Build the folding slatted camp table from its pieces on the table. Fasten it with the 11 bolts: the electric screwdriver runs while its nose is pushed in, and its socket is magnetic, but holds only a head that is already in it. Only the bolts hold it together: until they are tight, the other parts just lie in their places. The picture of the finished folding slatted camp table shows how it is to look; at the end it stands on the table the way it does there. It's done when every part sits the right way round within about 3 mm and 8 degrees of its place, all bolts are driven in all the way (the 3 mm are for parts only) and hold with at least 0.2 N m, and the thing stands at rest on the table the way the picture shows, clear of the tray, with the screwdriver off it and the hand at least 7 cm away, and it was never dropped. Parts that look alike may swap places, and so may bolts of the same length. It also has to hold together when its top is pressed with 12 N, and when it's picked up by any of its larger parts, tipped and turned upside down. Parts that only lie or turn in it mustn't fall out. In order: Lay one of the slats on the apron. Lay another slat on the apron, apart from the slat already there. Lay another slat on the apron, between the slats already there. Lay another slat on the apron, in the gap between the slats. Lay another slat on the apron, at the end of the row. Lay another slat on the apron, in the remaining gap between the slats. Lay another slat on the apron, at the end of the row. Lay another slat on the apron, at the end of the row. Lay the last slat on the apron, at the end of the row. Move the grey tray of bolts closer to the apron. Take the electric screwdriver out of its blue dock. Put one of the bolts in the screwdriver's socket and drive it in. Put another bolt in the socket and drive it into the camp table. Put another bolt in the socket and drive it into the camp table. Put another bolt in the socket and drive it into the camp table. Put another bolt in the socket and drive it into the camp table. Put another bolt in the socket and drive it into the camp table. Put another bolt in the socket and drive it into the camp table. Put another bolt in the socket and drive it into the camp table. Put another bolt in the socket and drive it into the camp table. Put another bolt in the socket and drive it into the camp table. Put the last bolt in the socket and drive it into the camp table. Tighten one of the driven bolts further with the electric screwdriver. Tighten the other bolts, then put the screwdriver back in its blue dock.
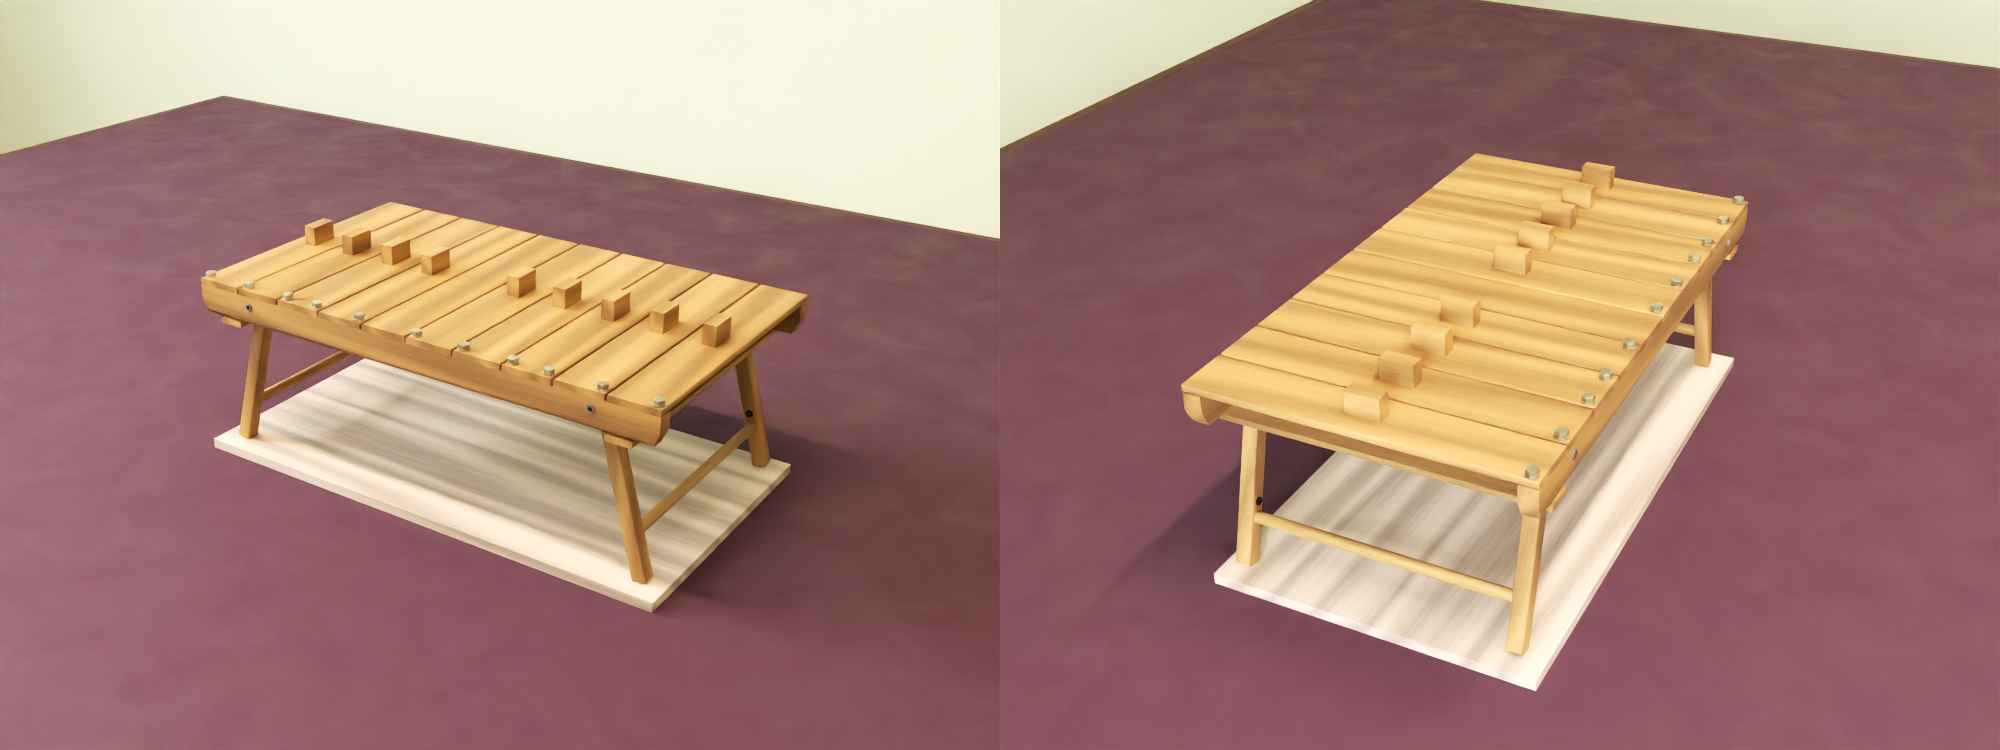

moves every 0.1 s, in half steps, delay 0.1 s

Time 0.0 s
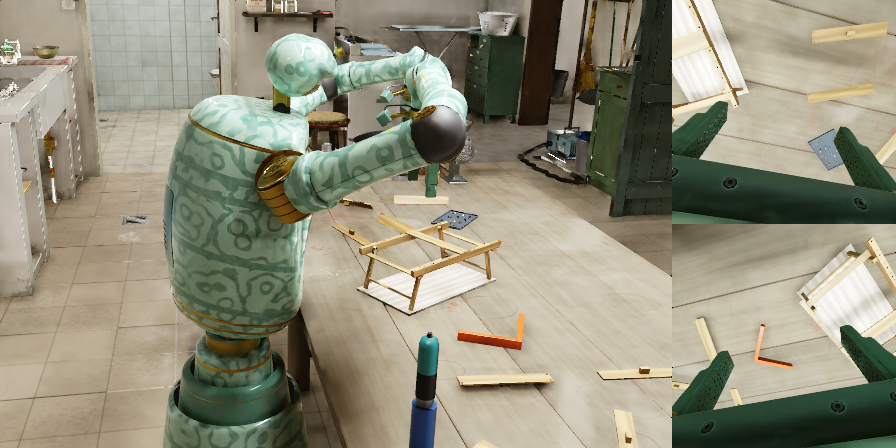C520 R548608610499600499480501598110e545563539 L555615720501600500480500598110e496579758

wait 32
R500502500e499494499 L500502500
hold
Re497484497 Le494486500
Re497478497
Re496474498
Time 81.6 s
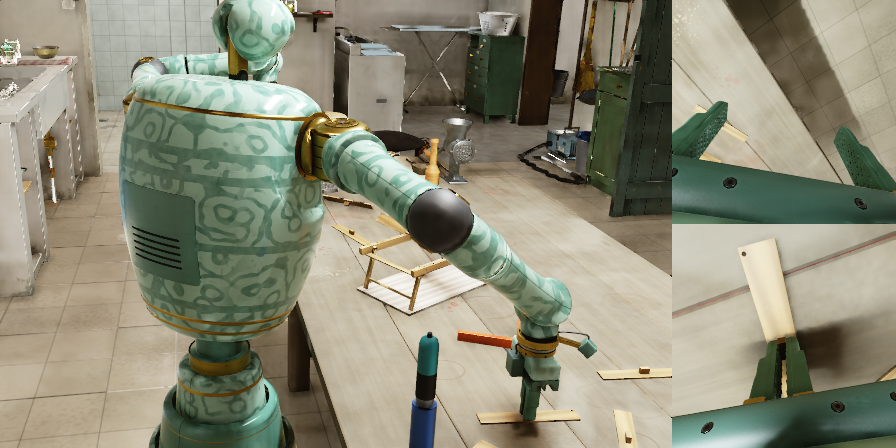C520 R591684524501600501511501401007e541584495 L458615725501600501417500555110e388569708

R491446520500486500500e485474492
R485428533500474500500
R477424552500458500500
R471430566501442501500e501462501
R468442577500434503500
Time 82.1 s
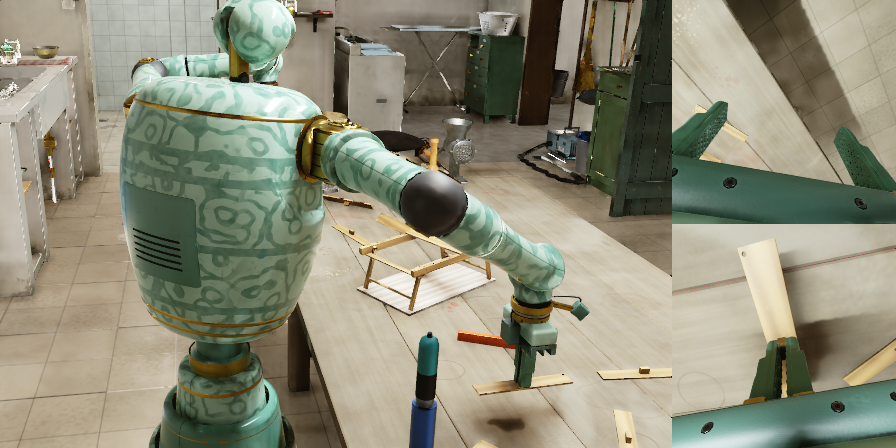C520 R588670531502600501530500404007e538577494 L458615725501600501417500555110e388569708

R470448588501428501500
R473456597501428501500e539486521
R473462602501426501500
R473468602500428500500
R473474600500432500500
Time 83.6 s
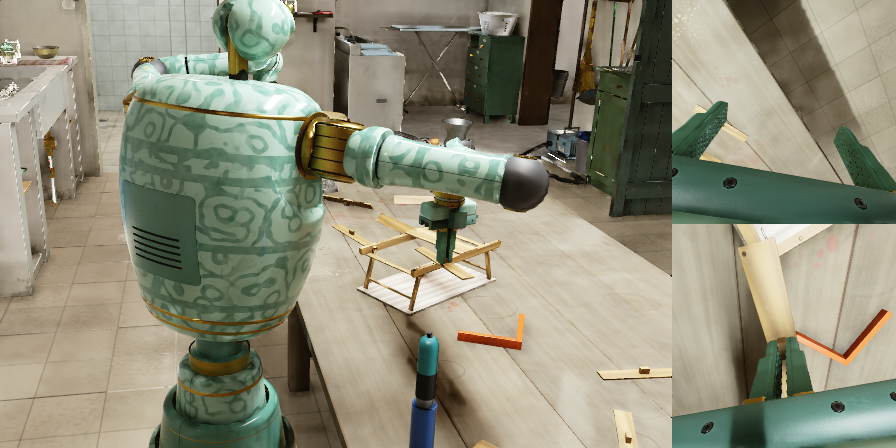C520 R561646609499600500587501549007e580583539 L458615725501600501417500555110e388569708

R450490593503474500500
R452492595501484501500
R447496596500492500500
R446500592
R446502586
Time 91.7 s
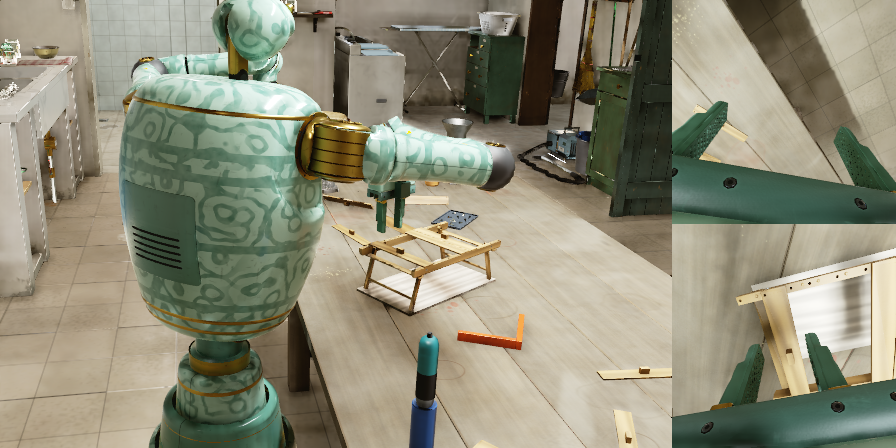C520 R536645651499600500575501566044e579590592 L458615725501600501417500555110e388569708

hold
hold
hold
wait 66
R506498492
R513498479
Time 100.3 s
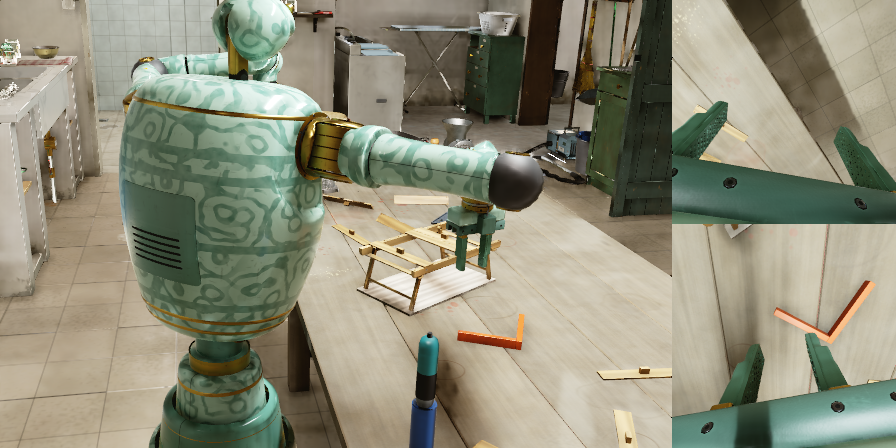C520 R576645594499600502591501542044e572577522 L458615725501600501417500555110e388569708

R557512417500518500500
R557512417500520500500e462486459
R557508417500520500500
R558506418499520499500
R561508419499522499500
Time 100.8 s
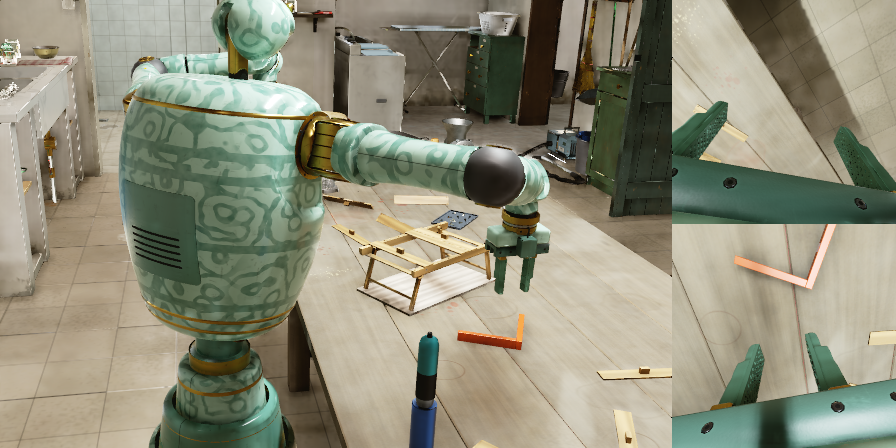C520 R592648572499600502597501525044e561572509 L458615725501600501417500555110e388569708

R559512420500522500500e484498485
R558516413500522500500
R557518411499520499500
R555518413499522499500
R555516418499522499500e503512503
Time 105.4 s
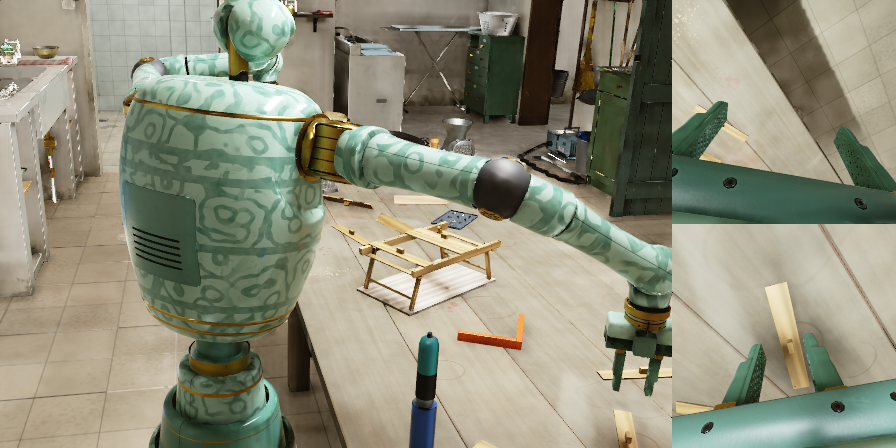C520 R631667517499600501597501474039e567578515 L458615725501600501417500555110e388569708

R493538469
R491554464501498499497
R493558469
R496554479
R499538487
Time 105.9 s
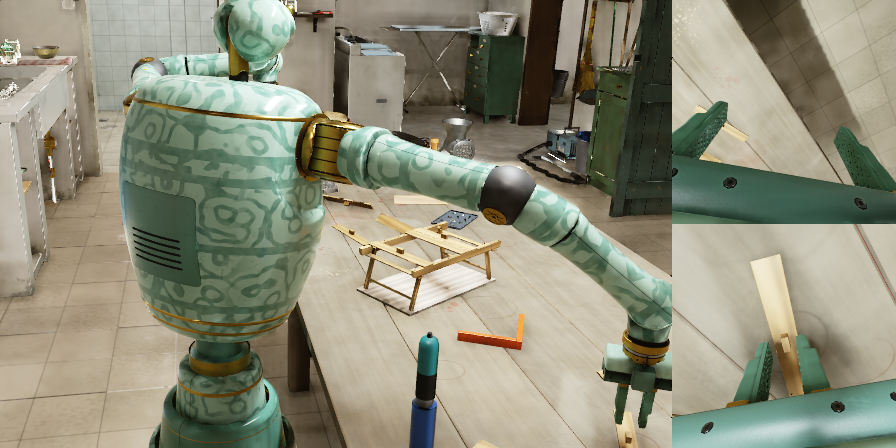C520 R629679510500600502597501475026e570582519 L458615725501600501417500555110e388569708

R500522494
hold
hold
R500500500
R500500500
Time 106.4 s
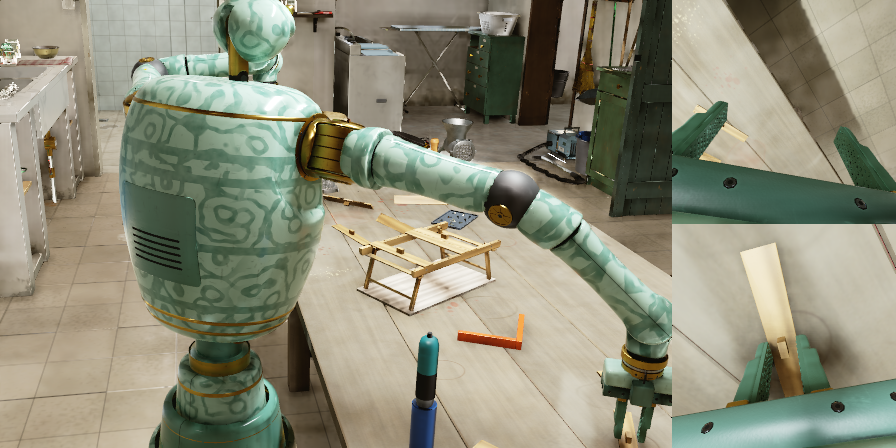C520 R629683508500600502597501475026e573585525 L458615725501600501417500555110e388569708

hold
hold
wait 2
R500500500500500500474
hold
hold
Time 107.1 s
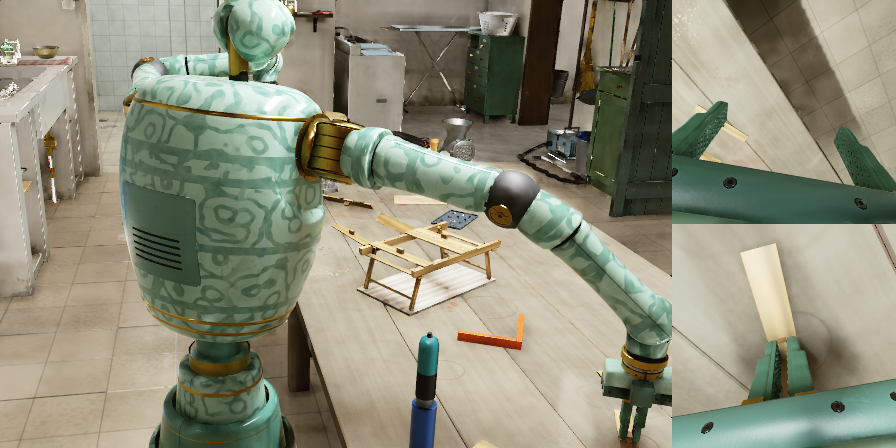C520 R630683508500600502597501475007e573586525 L458615725501600501417500555110e388569708

hold
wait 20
R499498499
R499488501
R497474506500502500500e485478475
R488452519500510503500e472462458
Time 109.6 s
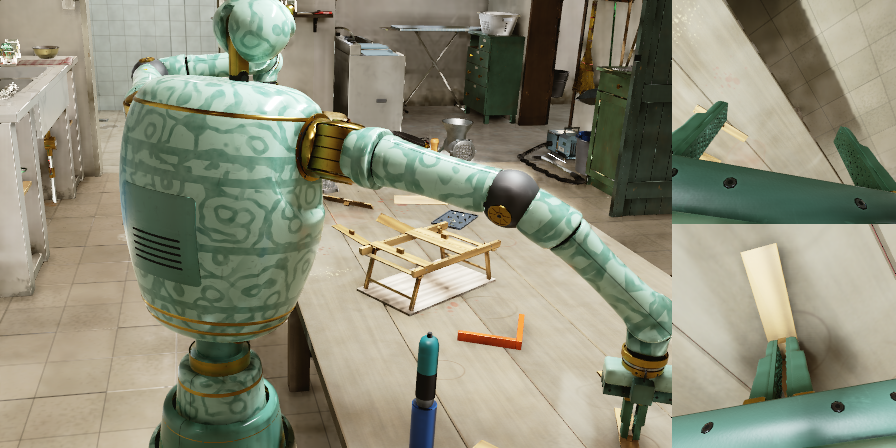C520 R630682509500600502597500475007e573585524 L458615725501600501417500555110e388569708

R482434536500520503500e459450445
R476428556500534500500e455448446 Le500504500
R468432571500544500500
R466440584499550501500
R463450592501552501500
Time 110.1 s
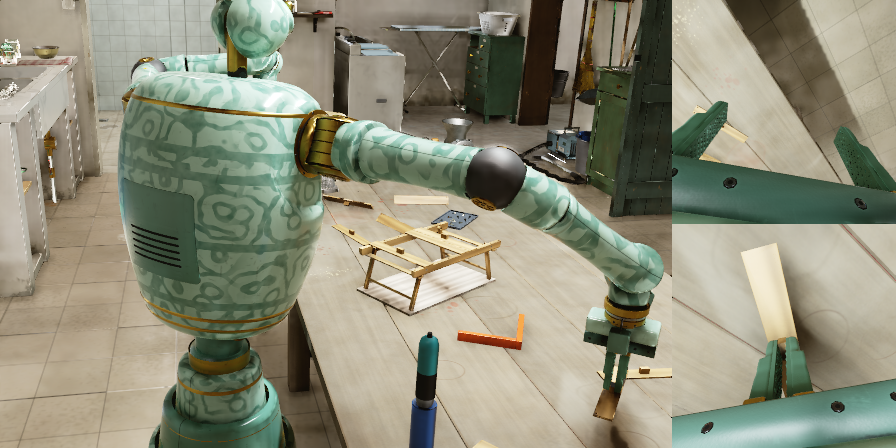C520 R623665522501600501586500449007e563573511 L458615725501600501417500555110e388569708

R459460593501552501500
R459464596501554501500
R460468598500554503500
R463472598500554503500
R463476598501552501500
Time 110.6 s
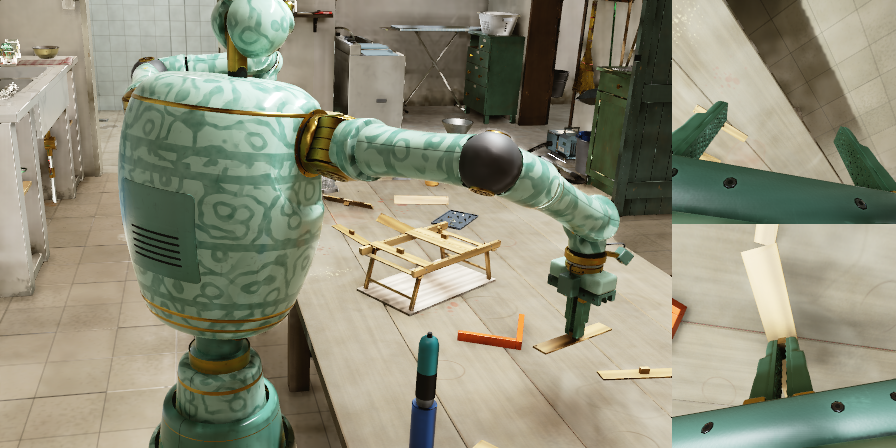C520 R613654548501600501551500414007e560567508 L458615725501600501417500555110e388569708

R461480599501552501500e518518516
R459484599501552501500
R459486596500550500500
R457484595500548500500
R456484596501548501500
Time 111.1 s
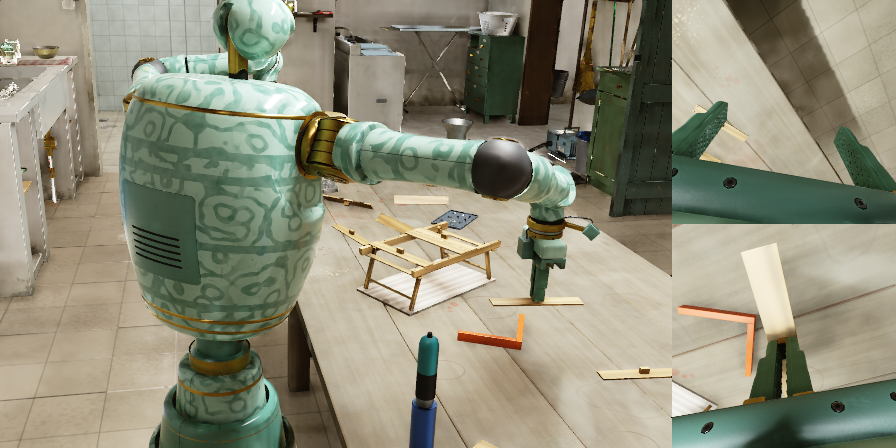C520 R602649573502600500506500400007e565570513 L458615725501600501417500555110e388569708

R457488598501546501500
R460492601501546501500
R460492601500544500500
R457490600500542500500
R457490598500540500500
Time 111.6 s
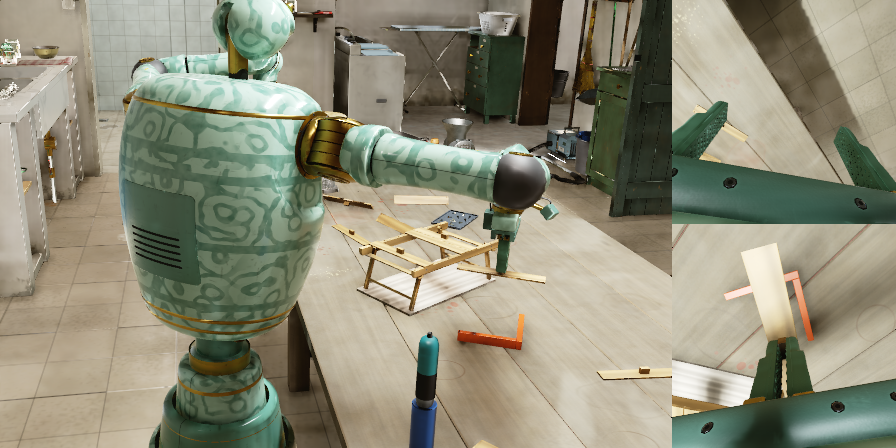C520 R590646600501600500464500407007e575579528 L458615725501600501417500555110e388569708

R461490596500540500500
R463490598501538501500e527528590
R461490599501534501500
R460490601500530500500
R457492600501526499500
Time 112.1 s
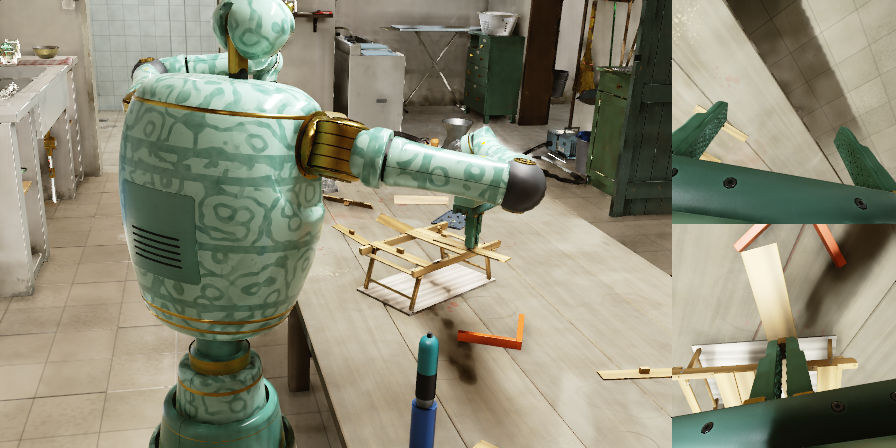C520 R579644626501600499434500425007e583587551 L458615725501600501417500555110e388569708

R461492596501518499500
R467494588500510500500
R474496566
R480496540503502500500
R490496518
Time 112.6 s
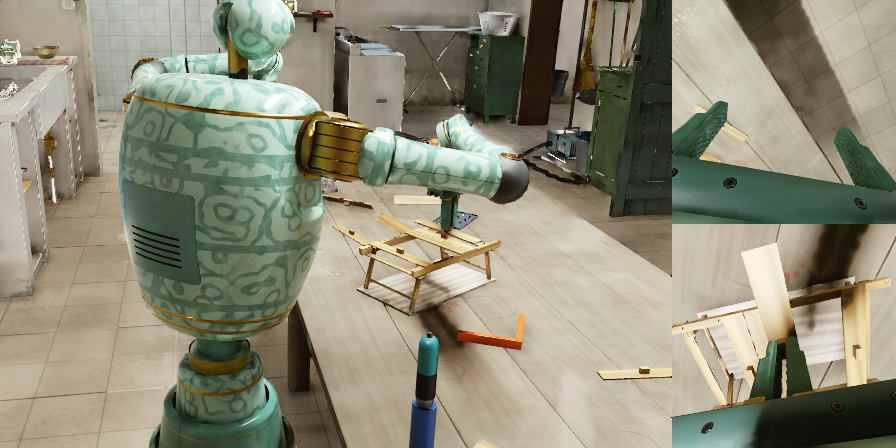C520 R570643648501600499426500433007e582592576 L458615725501600501417500555110e388569708

hold
hold
hold
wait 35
R499502501
R490506510e500496514
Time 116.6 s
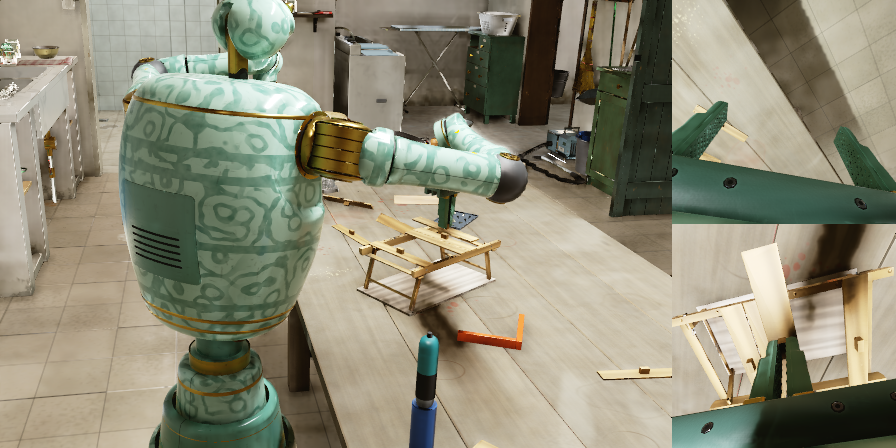C520 R569642649501600500425500433007e582592578 L458615725501600501417500555110e388569708

R482514519
R472526529
R466538531
R471544527
R481538518
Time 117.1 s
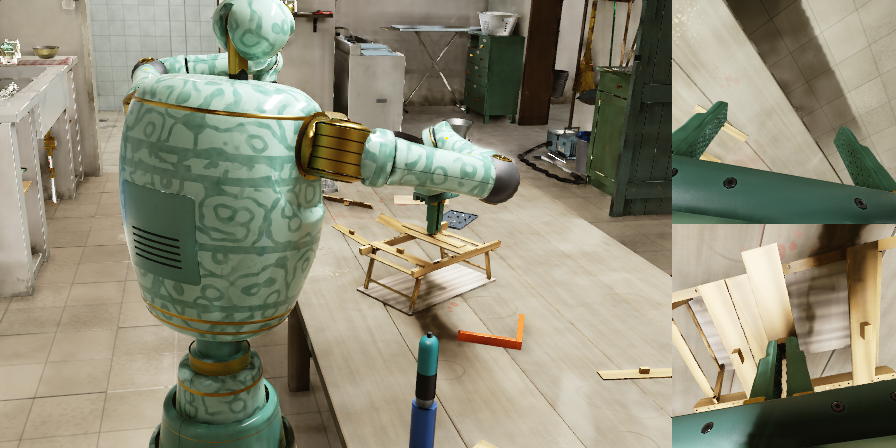C520 R563649656501600499425500433007e580595585 L458615725501600501417500555110e388569708

R488526508
R494514503500500500500
R499506501
R500502500
hold
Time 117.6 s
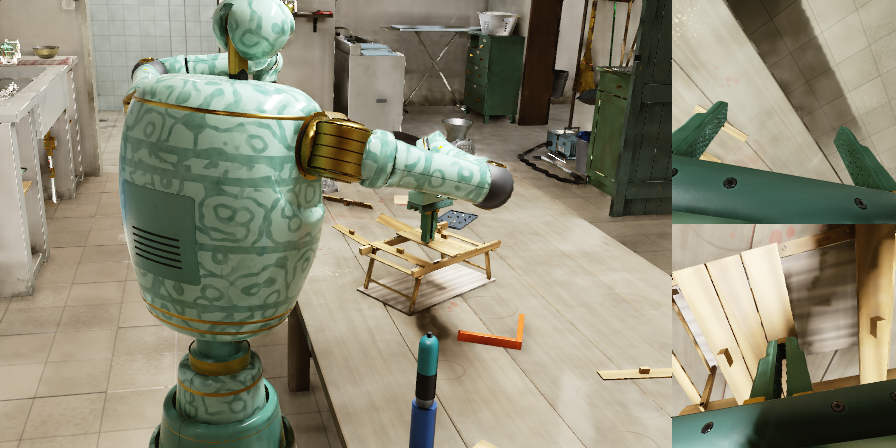C520 R561655658501600499425500433007e578599588 L458615725501600501417500555110e388569708

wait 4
R499500501
R499504501
R499506499
hold
R499500499
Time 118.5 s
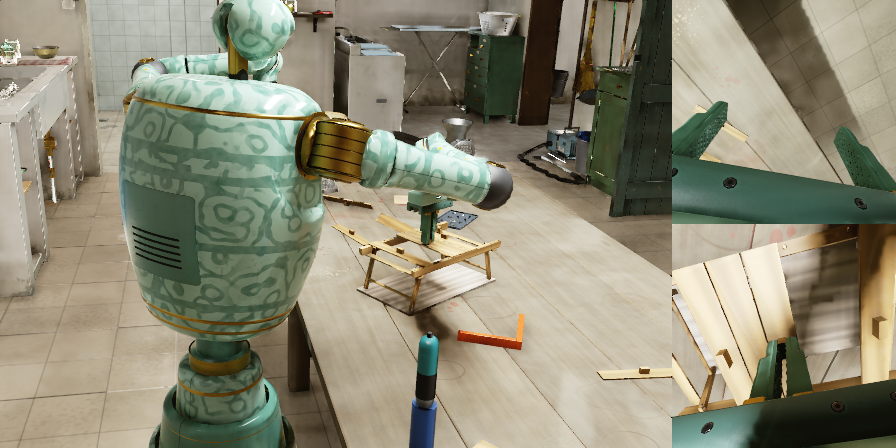C520 R561655658501600499425500433007e578599588 L458615725501600501417500555110e388569708

R499500499500500500500
hold
R499500499500500500517
hold
hold
R500498500
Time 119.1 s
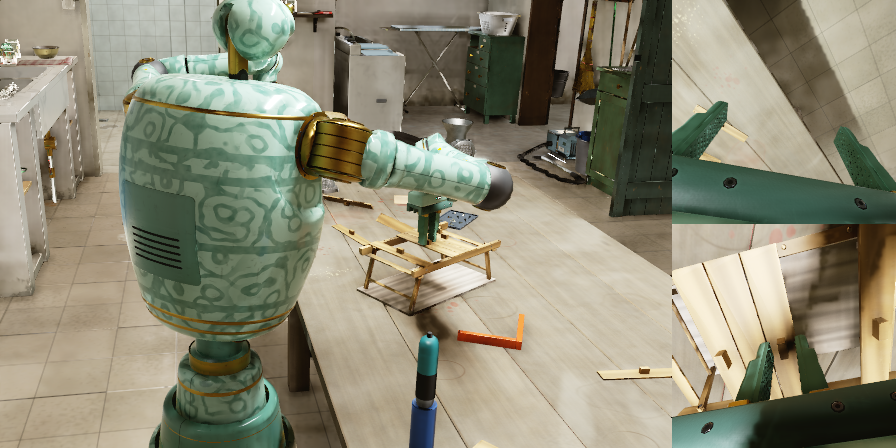C520 R561656658501600499426500433024e578599588 L458615725501600501417500555110e388569708

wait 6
R500494497
R503484494
R509472489500500500505
R516460479
R522456471500500500509
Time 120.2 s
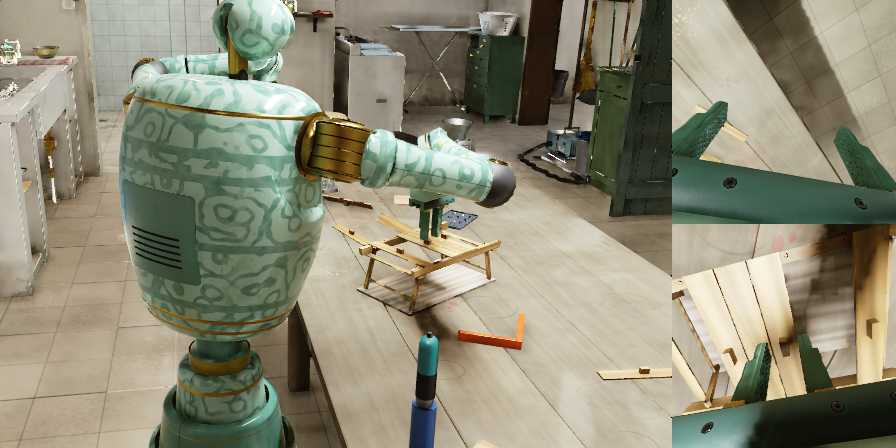C520 R562651656501600499426500433029e579597587 L458615725501600501417500555110e388569708

R526458470
R525468471500500500506
R516480479
R509490486
hold
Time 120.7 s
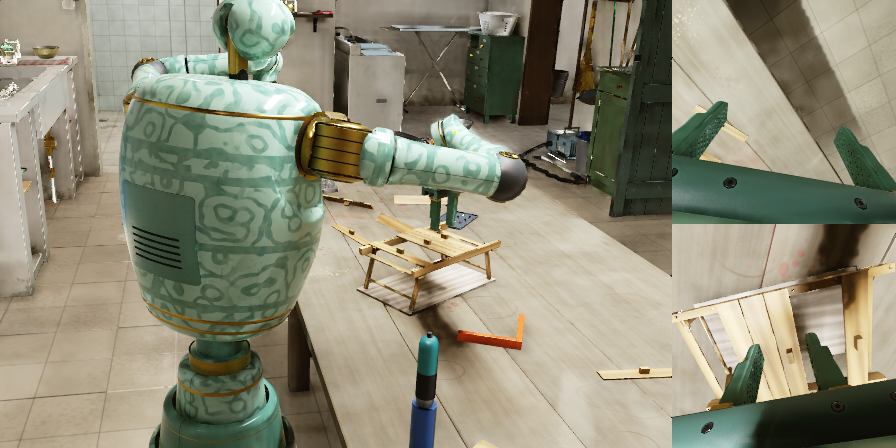C520 R568643650501600500426501433044e582592579 L458615725501600501417500555110e388569708

hold
hold
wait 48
R509500492
R518500481
R535498462500498500500
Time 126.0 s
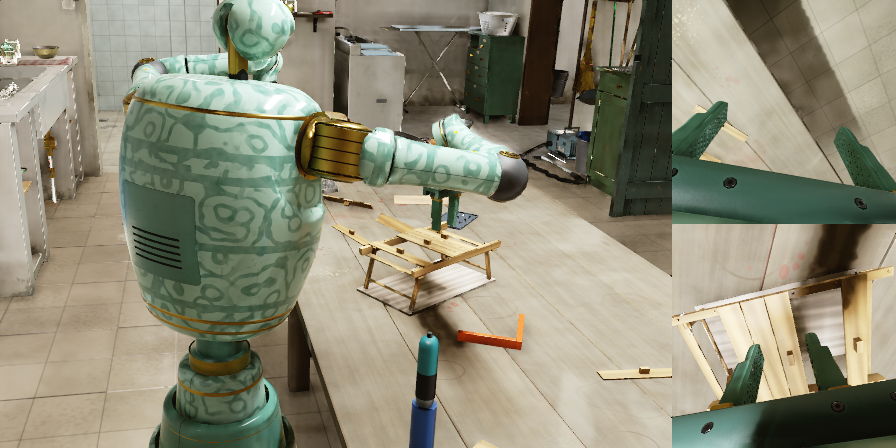C520 R569643649501600500426501433044e582591578 L458615725501600501417500555110e388569708

R553498442499496499500
R567500431500492497500
R575500427499488496500
R577502425500484494500
R575504425499482493500
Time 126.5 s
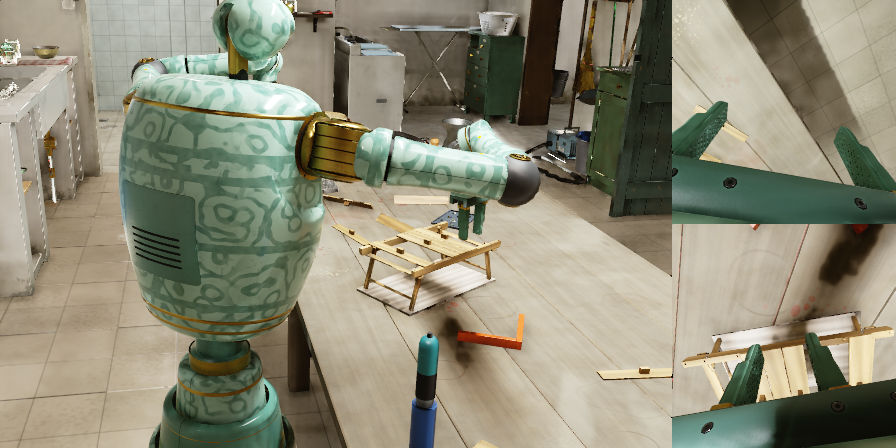C520 R584643634503600500430502429044e584588562 L458615725501600501417500555110e388569708

R575504425499480493500
R578502422499478493500
R578508422500478492500
R579512423499478490500
R580510428496476490500
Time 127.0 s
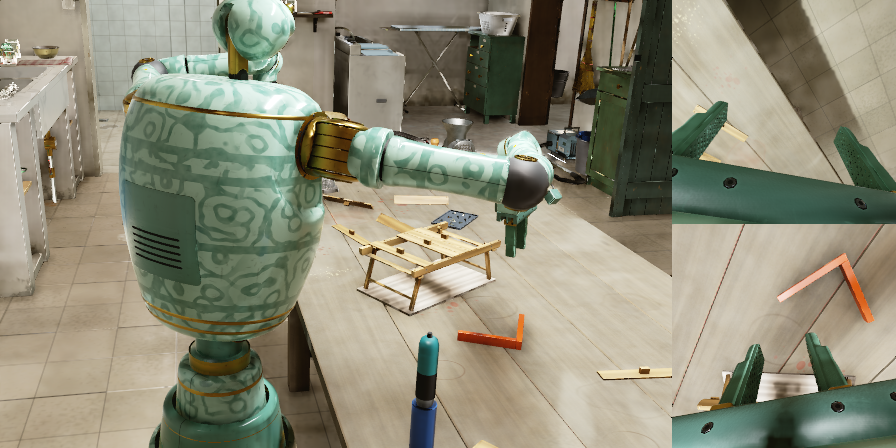C520 R605645614509600501445506417044e582584544 L458615725501600501417500555110e388569708

R580508430497474491500
R580508430497474491500
R582506426496476490500
R577508425495474489500
R572510427498472489500
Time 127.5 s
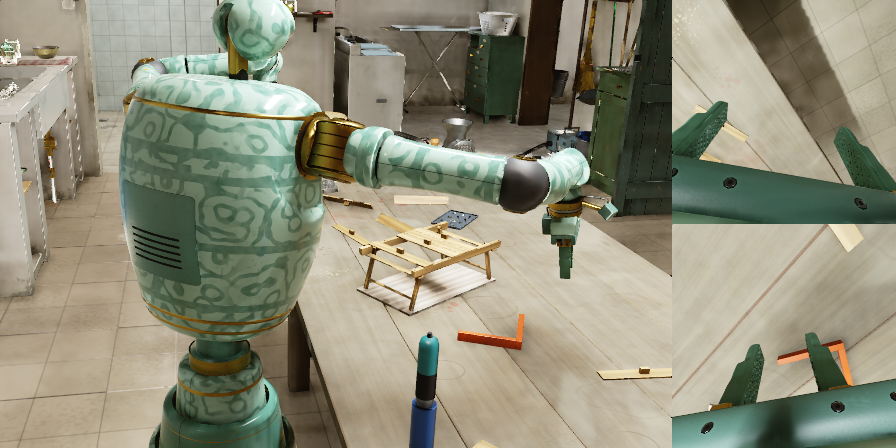C520 R628647595517599501467507406044e579582535 L458615725501600501417500555110e388569708

R575514427495472489500
R576518429495472489500
R579524429495472489500
R574528430493472487500
R564536434492474488500
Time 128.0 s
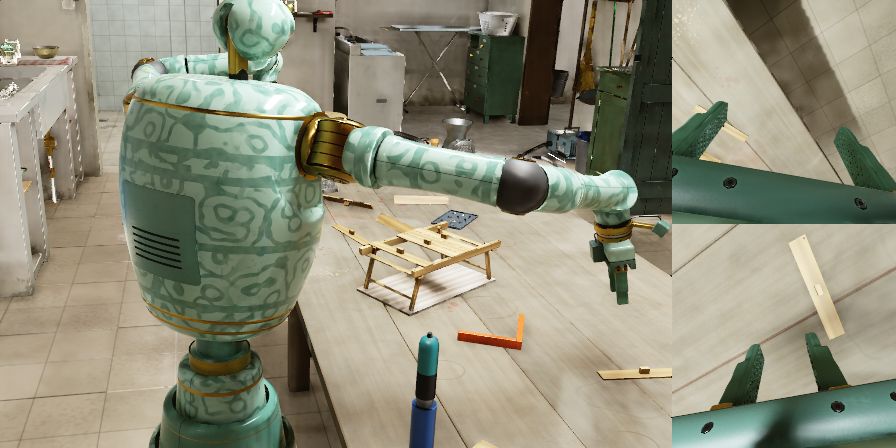C520 R651653575526596503495504400044e578583534 L458615725501600501417500555110e388569708

R551542441495478491500
R535538459496486493500
R522530477497492494500
R510518493
R503506497
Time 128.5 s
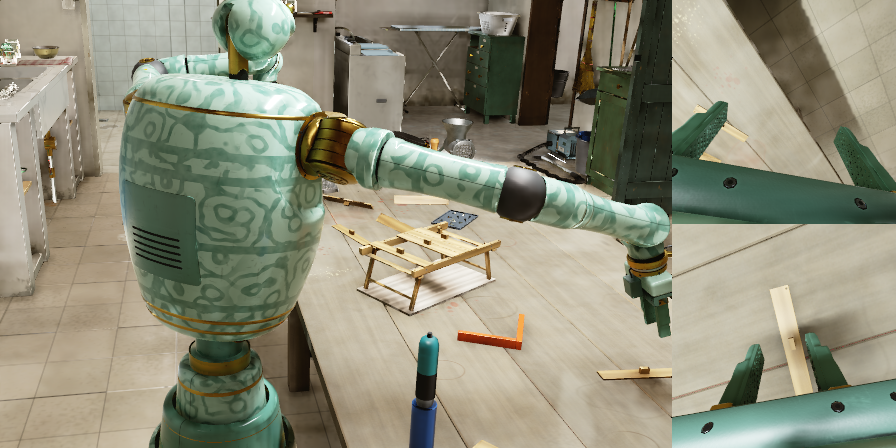C520 R662662563532595503511500401044e579587538 L458615725501600501417500555110e388569708

hold
hold
hold
hold
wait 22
R497504500500500500496
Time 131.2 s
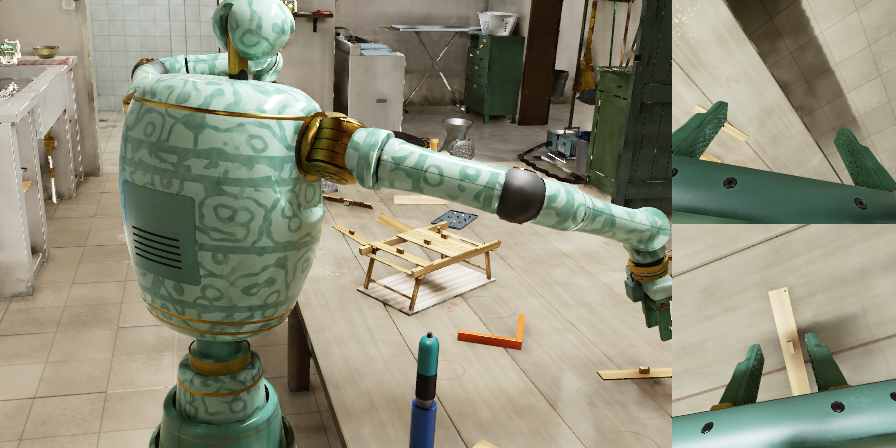C520 R662662563532595503511500401044e579588538 L458615725501600501417500555110e388569708

R494512497
R489524497500500500492
R483536499501498501500
R483550502501498501495
R484560501
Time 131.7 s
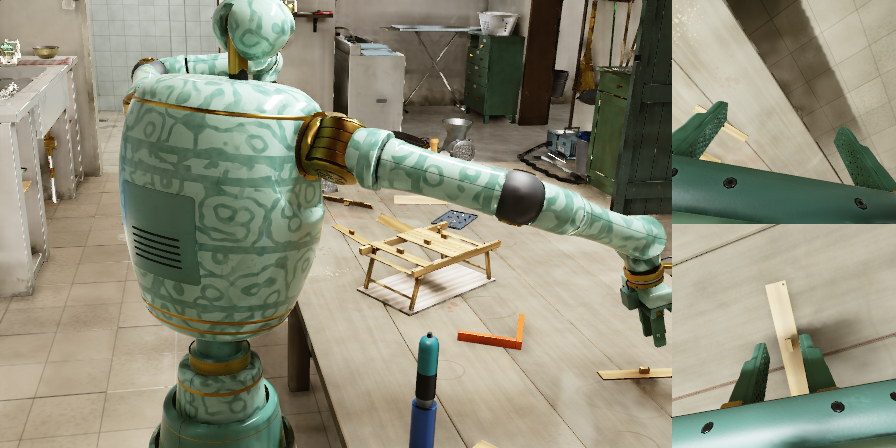C520 R660668563532595504511500401032e579589538 L458615725501600501417500555110e388569708

R487560498e502520514
R494548497
R501532499
R501520499
R500512500
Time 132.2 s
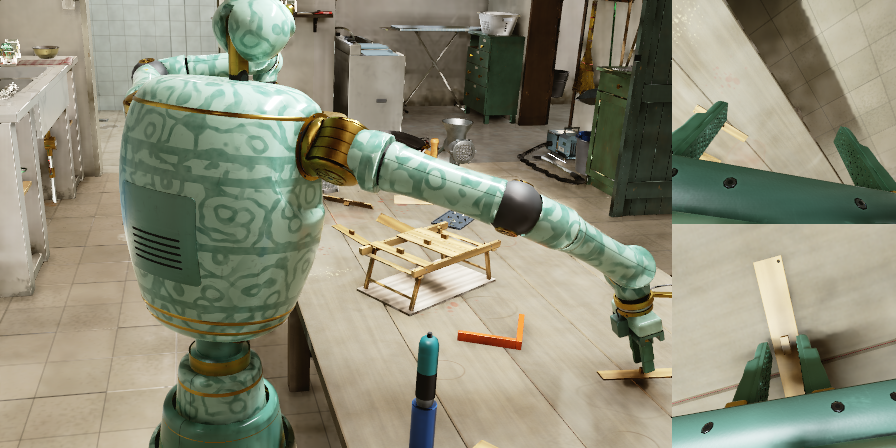C520 R658681563531595504511501401027e579595542 L458615725501600501417500555110e388570708

hold
hold
hold
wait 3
R500498500500498500473
hold
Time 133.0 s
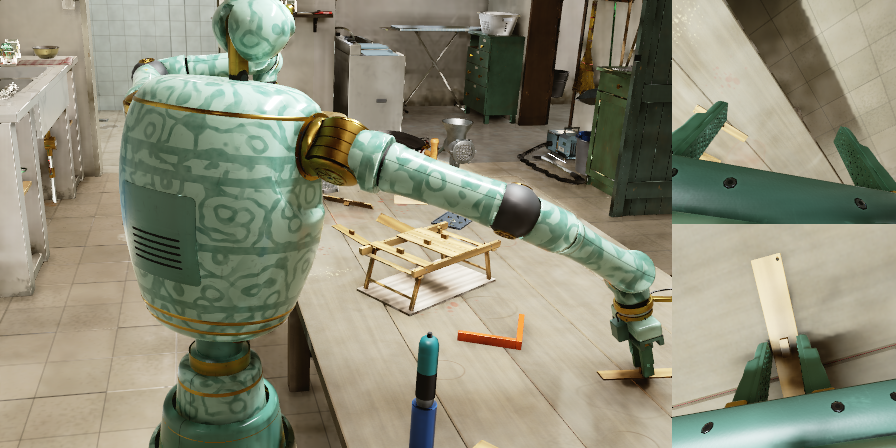C520 R658683563531595504512501401027e579596543 L458615725501600501417500555110e388570708

hold
hold
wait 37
R497496500
R496486501
R491470505500496500500
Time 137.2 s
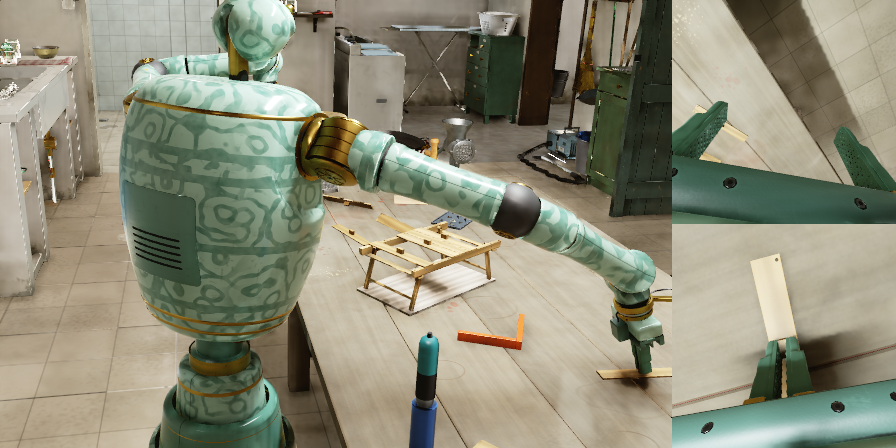C520 R658683563531595504512501401007e579596543 L458615725501600501417500555110e388570708

R480450513497488503500
R468436527496478504500
R456430541496466507500
R445432552493456510500
R437440559493450510500
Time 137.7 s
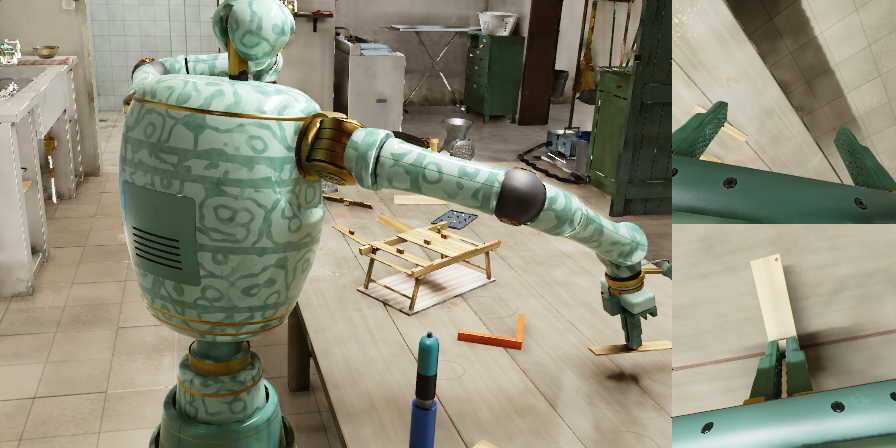C520 R651670569528596506528498404007e578586534 L458615725501600501417500555110e388570708

R433454563494448511500
R426464567494446511500
R421468571495444510500
R421474568497444508500
R421476568500444508500
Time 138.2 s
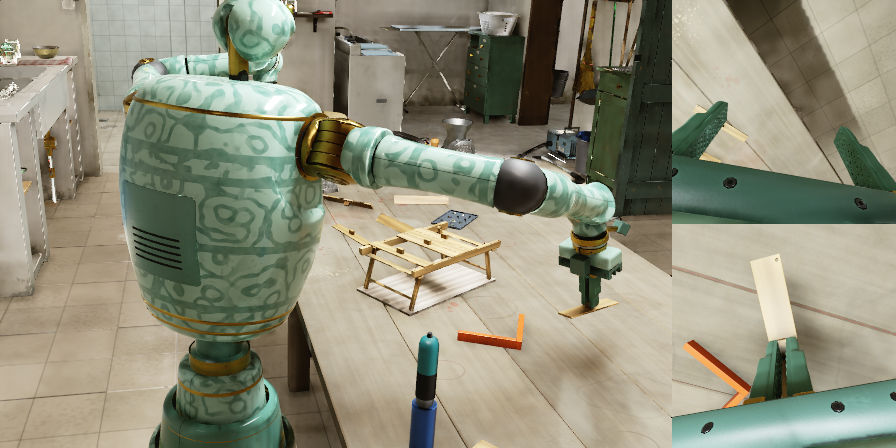C520 R632657585517598511569496428007e576581529 L458615725501600501417500555110e388570708

R421478571500446508500
R427478574501446507500
R428476575503446506500
R427476574503448506500
R421478571503450506500
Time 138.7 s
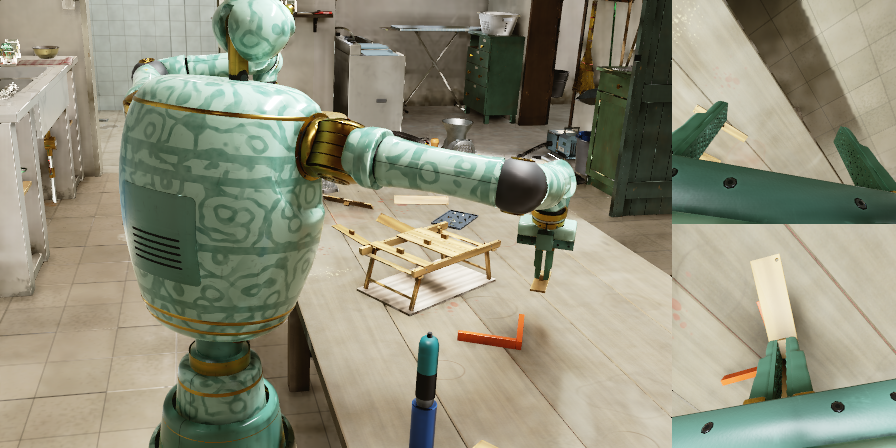C520 R612651604504599516596500471007e577582532 L458615725501600501417500555110e388570708

R421482568505452506500e512504530
R421484568507454504500
R421484571508454503500
R421488571507456502500
R421488574507458502500
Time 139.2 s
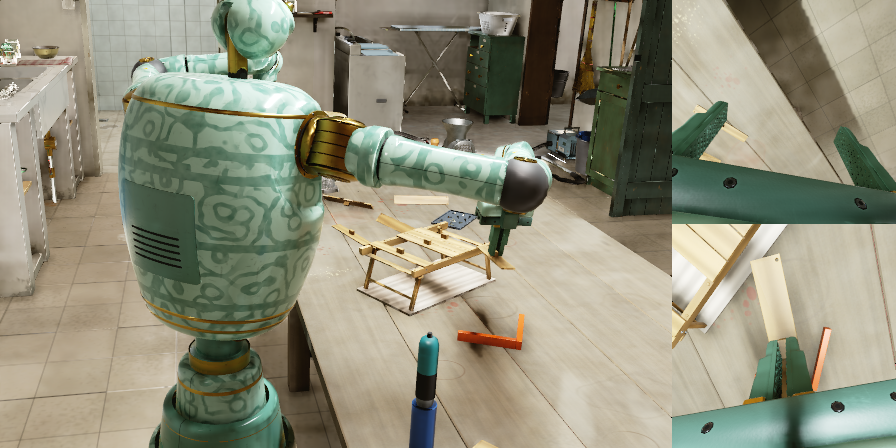C520 R590646623493598520599504515007e581584541 L458615725501600501417500555110e388569708

R421490574508460503500
R420490575508460503500e513512567
R421492574510462502500
R424494574510466502500
R425496573508472500500
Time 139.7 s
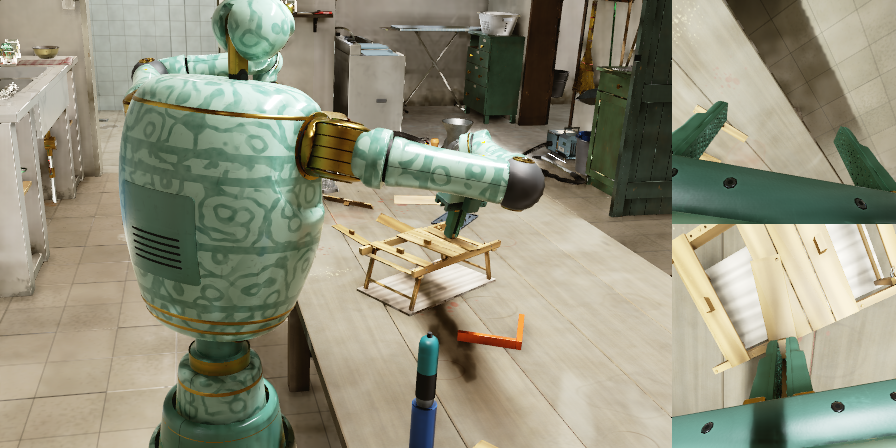C520 R568644642483596522586503551007e584589558 L458615725501600501417500555110e388569708

R427498568506478500500
R431500561506484500500
R443502550504492502500
R461500534503496500500
R478496521
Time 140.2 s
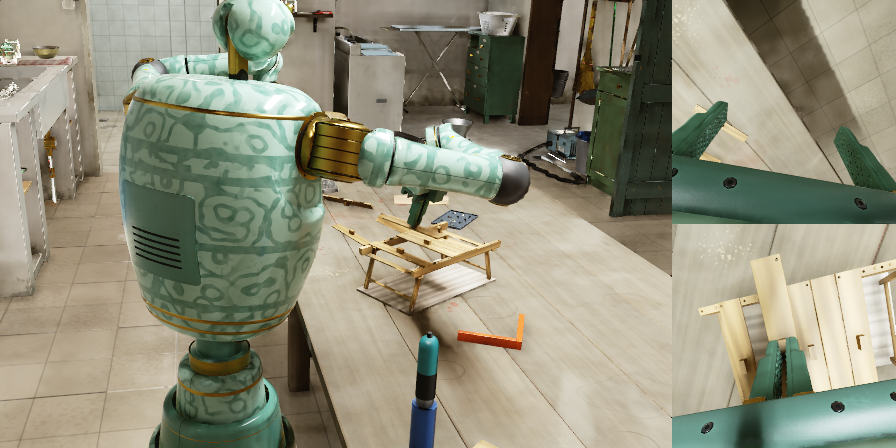C520 R550644659478595523575501566007e582593577 L458615725501600501417500555110e388569708

R491496508
hold
R499500499
hold
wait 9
R504502493
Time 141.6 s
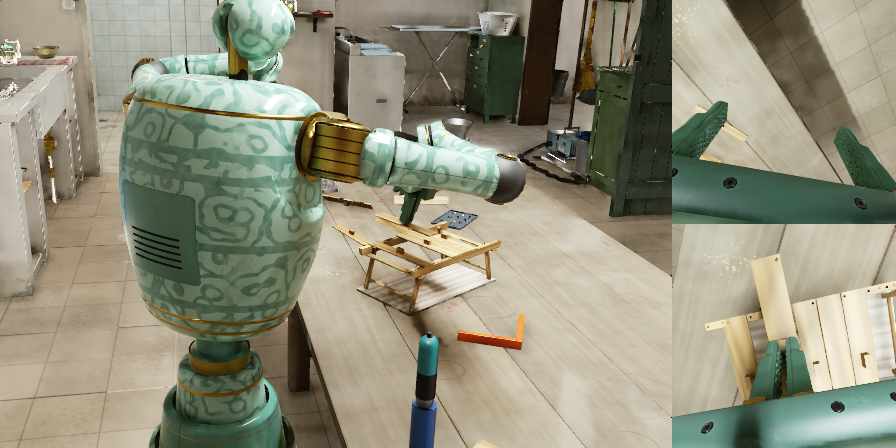C520 R547644662478595524574500567007e582593580 L458615725501600501417500555110e388569708

R510506485
R519514474
R529526467
R529534467
R524536472
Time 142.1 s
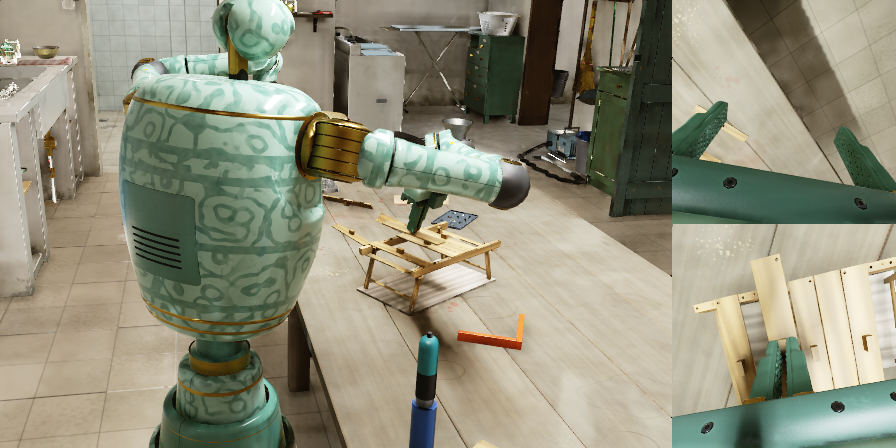C520 R552648656478595524574500567007e583594574 L458615725501600501417500555110e388569708

R513530482
R506520492
R500510497
hold
hold
